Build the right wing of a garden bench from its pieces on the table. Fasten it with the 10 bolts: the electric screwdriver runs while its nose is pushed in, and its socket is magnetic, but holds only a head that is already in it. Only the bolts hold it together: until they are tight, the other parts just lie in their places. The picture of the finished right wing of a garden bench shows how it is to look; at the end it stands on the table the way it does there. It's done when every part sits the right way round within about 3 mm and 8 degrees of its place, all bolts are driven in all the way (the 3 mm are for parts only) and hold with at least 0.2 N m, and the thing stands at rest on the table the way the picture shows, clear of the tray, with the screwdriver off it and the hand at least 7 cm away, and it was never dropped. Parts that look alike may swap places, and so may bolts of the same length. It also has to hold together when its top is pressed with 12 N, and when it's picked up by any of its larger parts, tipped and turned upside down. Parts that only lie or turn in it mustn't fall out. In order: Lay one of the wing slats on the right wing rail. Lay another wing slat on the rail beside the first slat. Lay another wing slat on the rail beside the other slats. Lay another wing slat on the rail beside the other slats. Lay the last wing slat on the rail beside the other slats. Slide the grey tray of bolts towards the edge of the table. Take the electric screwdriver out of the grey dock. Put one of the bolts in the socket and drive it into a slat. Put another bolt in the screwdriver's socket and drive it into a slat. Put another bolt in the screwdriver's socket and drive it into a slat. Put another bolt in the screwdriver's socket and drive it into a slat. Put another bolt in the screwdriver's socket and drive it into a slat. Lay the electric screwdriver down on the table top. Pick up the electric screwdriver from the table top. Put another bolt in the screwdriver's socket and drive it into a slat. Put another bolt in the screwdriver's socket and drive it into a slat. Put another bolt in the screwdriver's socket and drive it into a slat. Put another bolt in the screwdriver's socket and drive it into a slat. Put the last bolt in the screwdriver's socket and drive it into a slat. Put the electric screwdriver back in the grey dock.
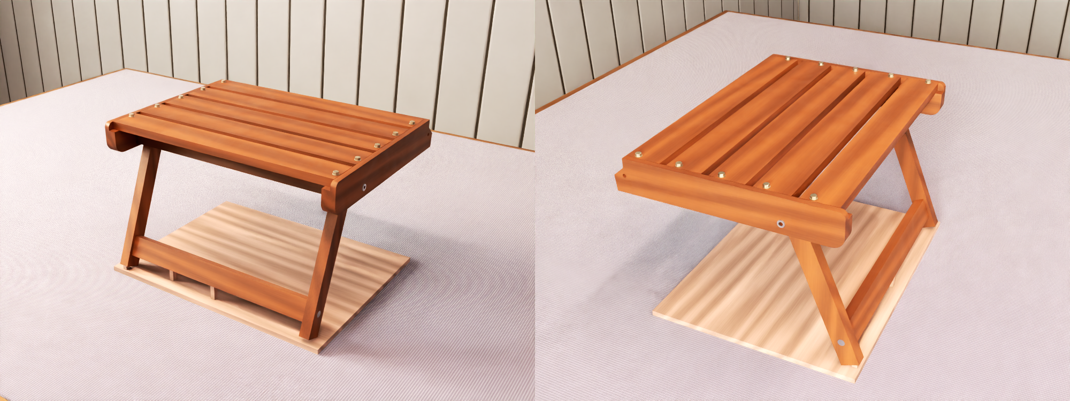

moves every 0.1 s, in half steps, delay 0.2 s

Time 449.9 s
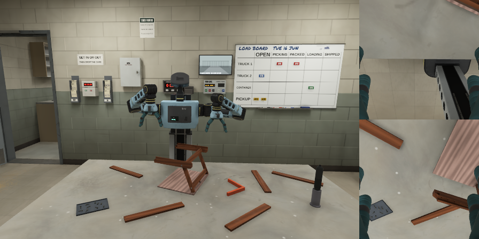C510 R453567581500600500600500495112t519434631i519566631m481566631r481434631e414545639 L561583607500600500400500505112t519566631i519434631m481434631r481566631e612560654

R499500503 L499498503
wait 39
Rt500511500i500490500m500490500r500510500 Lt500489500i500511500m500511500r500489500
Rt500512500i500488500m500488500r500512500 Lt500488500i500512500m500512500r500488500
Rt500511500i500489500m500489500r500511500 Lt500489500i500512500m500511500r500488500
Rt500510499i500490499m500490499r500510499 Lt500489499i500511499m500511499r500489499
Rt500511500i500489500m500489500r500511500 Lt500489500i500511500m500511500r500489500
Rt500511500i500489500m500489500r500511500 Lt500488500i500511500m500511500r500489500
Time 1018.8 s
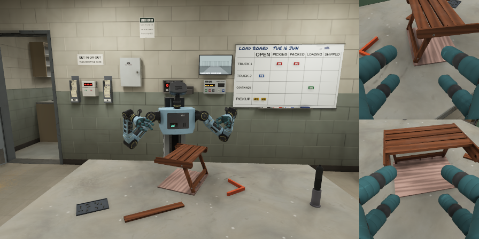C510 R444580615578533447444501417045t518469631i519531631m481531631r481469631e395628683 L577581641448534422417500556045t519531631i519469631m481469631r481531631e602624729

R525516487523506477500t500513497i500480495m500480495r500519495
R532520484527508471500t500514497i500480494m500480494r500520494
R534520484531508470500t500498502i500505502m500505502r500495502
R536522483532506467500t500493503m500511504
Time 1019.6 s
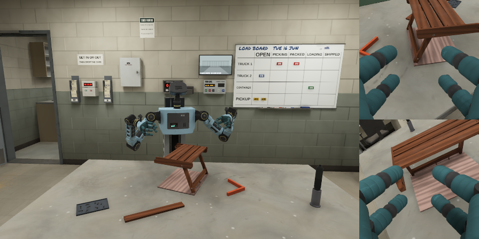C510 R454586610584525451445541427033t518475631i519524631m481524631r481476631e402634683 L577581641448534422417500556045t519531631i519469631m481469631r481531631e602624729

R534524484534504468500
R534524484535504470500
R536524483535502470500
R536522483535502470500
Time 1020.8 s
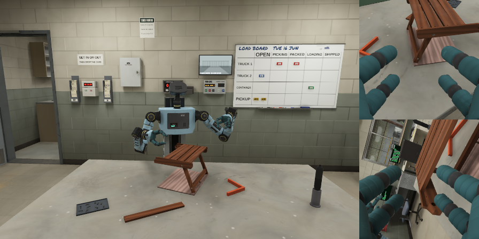C510 R472598600591507459481595476036t518474631i519526631m481526631r481474631e418640684 L577581641448534422417500556045t519531631i519469631m481469631r481531631e602624729

R538524482530498479500
R538524482524500484500
R540526481517500489500
R541526483
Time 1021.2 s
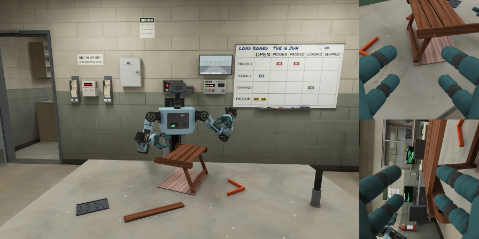C510 R479603596592502462496600495036t518474631i519526631m481526631r481474631e424641683 L577581641448534422417500556045t519531631i519469631m481469631r481531631e602624729

R537526485503500497500
R532524489
R524516490
R516510496
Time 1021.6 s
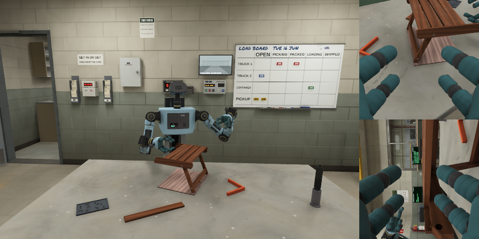C510 R486607593593500462500600500036t518474631i519526631m481526631r481474631e428642682 L577581641448534422417500556045t519531631i519469631m481469631r481531631e602624729

R508506499
hold
hold
hold
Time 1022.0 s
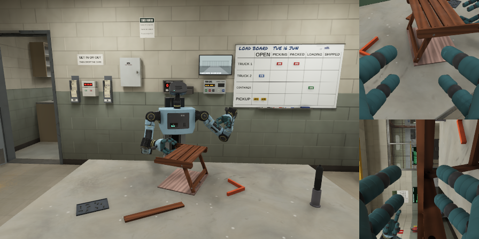C510 R489609592592500462500600500036t518474631i519526631m481526631r481474631e429642682 L577581641448534422417500556045t519531631i519469631m481469631r481531631e602624729

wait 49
R504498498
R510498498
R517498495
R523498493
R527496491
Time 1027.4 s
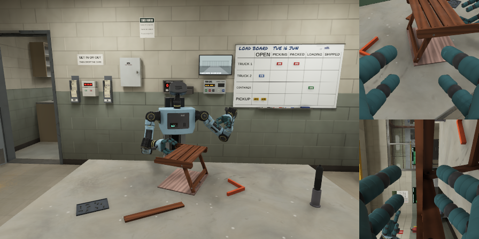C510 R490609592592500462500600500036t518474631i519526631m481526631r481474631e430641681 L577581641448534422417500556045t519531631i519469631m481469631r481531631e602624729

R528496490
R528496490
R527496491
R520494492
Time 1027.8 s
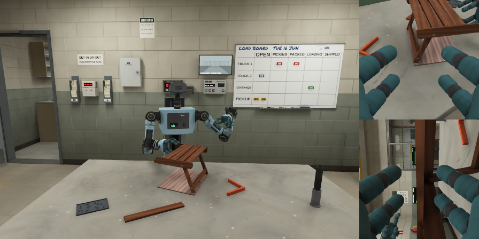C510 R495609590592500462500600500036t518474631i519526631m481526631r481474631e433641679 L577581641448534422417500556045t519531631i519469631m481469631r481531631e602624729

R515492494
R511490495
R508490499
R504492500
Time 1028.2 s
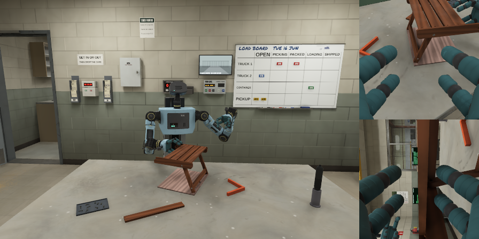C510 R499608588592500462500600500036t518474631i519526631m481526631r481474631e434640677 L577581641448534422417500556045t519531631i519469631m481469631r481531631e602624729

R500492500
R498492501
R498492501
R499492503
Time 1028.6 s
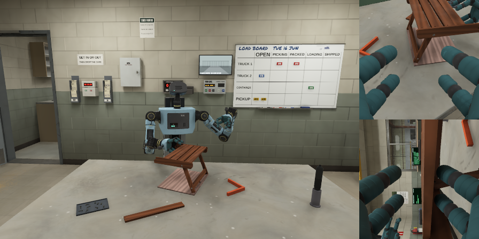C510 R500607588592500462500600500036t518474631i519526631m481526631r481474631e435639676 L577581641448534422417500556045t519531631i519469631m481469631r481531631e602624729

R499492503
R497492503
hold
hold
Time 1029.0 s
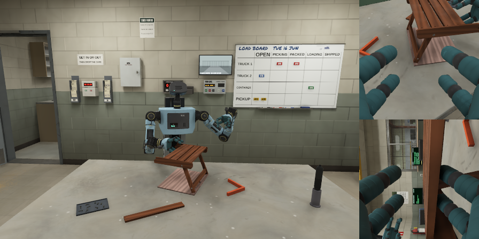C510 R500606588592500462500600500036t518474631i519526631m481526631r481474631e435639676 L577581641448534422417500556045t519531631i519469631m481469631r481531631e602624729

hold
R498498501
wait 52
R499496503
hold
R499494503
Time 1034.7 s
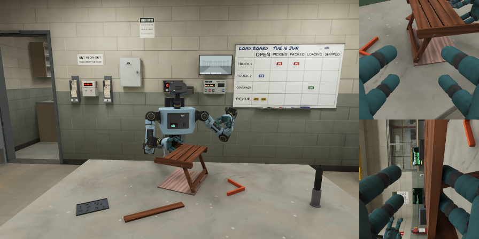C510 R500605588592500462500600500036t518474631i519526631m481526631r481474631e435639676 L577581641448534422417500556045t519531631i519469631m481469631r481531631e602624729

hold
R498496501
hold
hold
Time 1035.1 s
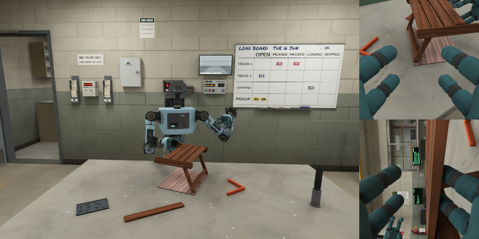C510 R500604588592500462500600500036t518474631i519526631m481526631r481474631e435639676 L577581641448534422417500556045t519531631i519469631m481469631r481531631e602624729

hold
hold
hold
hold
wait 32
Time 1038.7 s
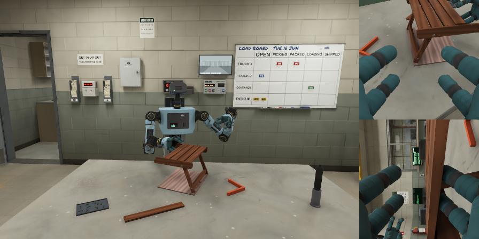C510 R500604588592500462500600500036t518474631i519526631m481526631r481474631e435639676 L577581641448534422417500556045t519531631i519469631m481469631r481531631e602624729

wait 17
R497498503
R495498504
R494498502
R493498503
hold
R494498502
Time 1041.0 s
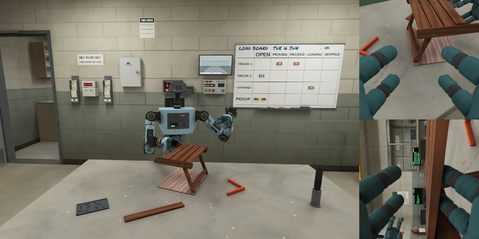C510 R499604588592500462500600500036t518474631i519526631m481526631r481474631e434639676 L577581641448534422417500556045t519531631i519469631m481469631r481531631e602624729

R495498504
hold
R497500503
hold
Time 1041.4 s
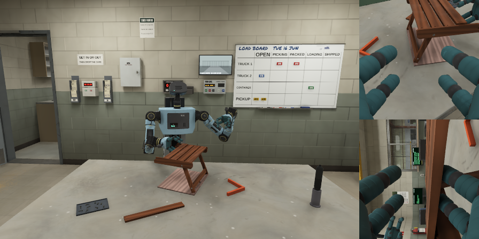C510 R499604588592500462500600500036t518474631i519526631m481526631r481474631e434639676 L577581641448534422417500556045t519531631i519469631m481469631r481531631e602624729

hold
hold
hold
hold
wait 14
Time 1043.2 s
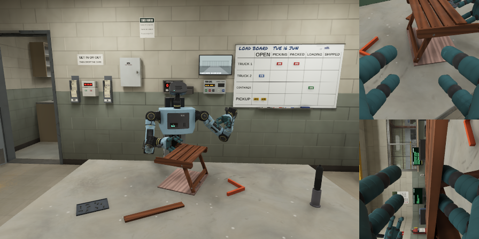C510 R499604588592500462500600500036t518474631i519526631m481526631r481474631e434639676 L577581641448534422417500556045t519531631i519469631m481469631r481531631e602624729

hold
hold
hold
hold
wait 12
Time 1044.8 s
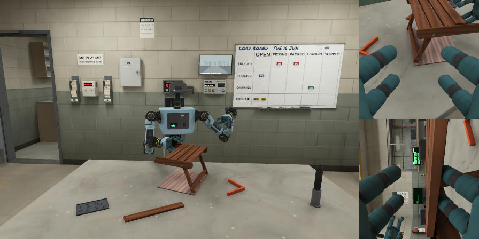C510 R499604588592500462500600500036t518474631i519526631m481526631r481474631e434639676 L577581641448534422417500556045t519531631i519469631m481469631r481531631e602624729

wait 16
R496498502
hold
R496500502
hold
R496504502
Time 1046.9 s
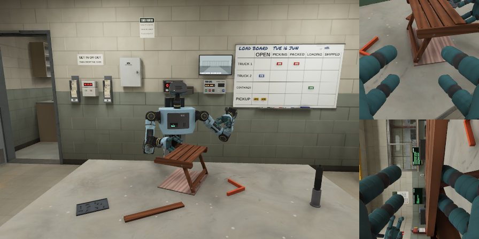C510 R498604588592500462500600500036t518474631i519526631m481526631r481474631e434639676 L577581641448534422417500556045t519531631i519469631m481469631r481531631e602624729

R499504503
R499506503
R499506503
R499506503
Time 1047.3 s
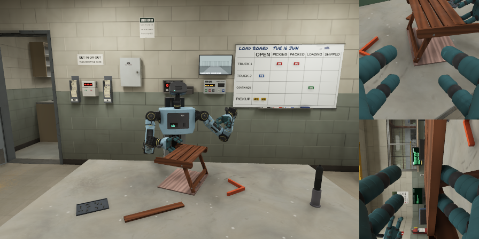C510 R498605588592500462500600500036t518474631i519526631m481526631r481474631e434639676 L577581641448534422417500556045t519531631i519469631m481469631r481531631e602624729

R498506501
R498506501
hold
hold
